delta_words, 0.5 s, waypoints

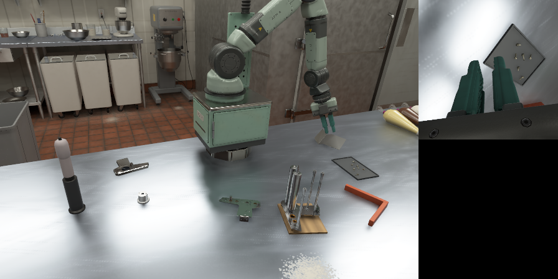R 503 468 1057, 33 91 -25, 85 -40 -34, 16. Camera 579, 1 44 90, 100 -1 0

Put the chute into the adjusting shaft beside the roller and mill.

R right 40 down 49 away 192 tipnear 5 cw 10 tipright 19
